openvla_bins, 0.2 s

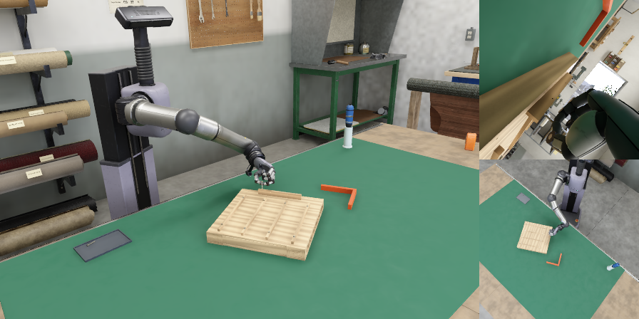R 78 90 1336, -33 62 -72, 94 14 -31, 0, tips 14 34 90, 16 45 91, 6 36 58, -8 35 51. Base. Camera 654, -4 -93 -37

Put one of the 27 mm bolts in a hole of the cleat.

128 131 129 128 128 128 0 128 128 128 128 128 128 128 128 128 128 128 128 128 128 128
